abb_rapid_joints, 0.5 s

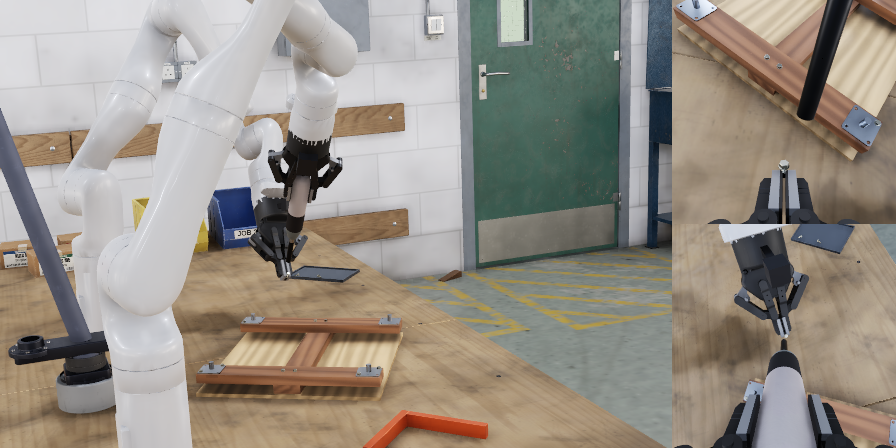R joints 9 28 -42 92 -10 41 35, 411 114 288, 0 58 -82, 95 -25 -18, 32. L joints -33 38 -17 116 -35 49 126, 413 271 105, -5 -64 -77, -98 -12 17, 2. Camera -75 -1509 584, 31 93 -21, 94 -33 -5
T_ROB_R: MoveAbsJ [9.1,27.9,-42.0,92.4,-9.9,41.3,34.6], vmax, fine, tool0;
T_ROB_R: g_MoveTo 31.7;
T_ROB_L: MoveAbsJ [-32.8,38.3,-17.3,116.1,-34.7,49.2,125.8], vmax, fine, tool0;
T_ROB_L: g_MoveTo 1.7;

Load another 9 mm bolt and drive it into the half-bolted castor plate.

T_ROB_R: MoveAbsJ [11.8,30.4,-40.8,93.2,-8.8,37.4,33.9], vmax, fine, tool0;
T_ROB_R: g_MoveTo 0.0;
T_ROB_L: MoveAbsJ [-32.9,38.3,-17.3,116.1,-34.7,49.2,125.8], vmax, fine, tool0;
T_ROB_L: g_MoveTo 0.0;
